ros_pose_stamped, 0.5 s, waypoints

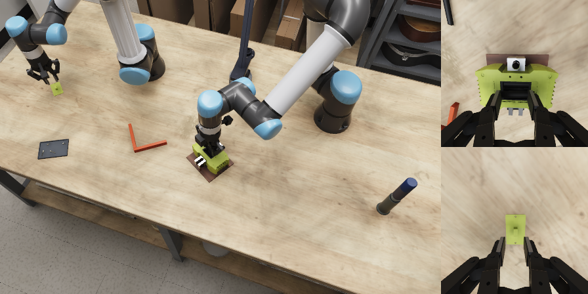R 301 -755 73, 0 1 -100, 74 -68 -1, 30. L 409 13 101, -3 -4 -100, 49 87 -5, 42. Camera 1012 281 1221, -47 -18 -86, -34 94 -1
right_pose: {position: {x: 0.3014, y: -0.7552, z: 0.0730}, orientation: {x: -0.916, y: -0.402, z: -0.001, w: 0.006}}
right_gripper: {position: 0.0297}
left_pose: {position: {x: 0.4090, y: 0.0133, z: 0.1013}, orientation: {x: -0.255, y: -0.967, z: 0.024, w: 0.007}}
left_gripper: {position: 0.0417}

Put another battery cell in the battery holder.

right_pose: {position: {x: 0.3010, y: -0.7593, z: 0.0592}, orientation: {x: -0.915, y: -0.403, z: 0.001, w: 0.000}}
left_pose: {position: {x: 0.4092, y: 0.0131, z: 0.1014}, orientation: {x: -0.255, y: -0.967, z: 0.024, w: 0.007}}
left_gripper: {position: 0.0350}
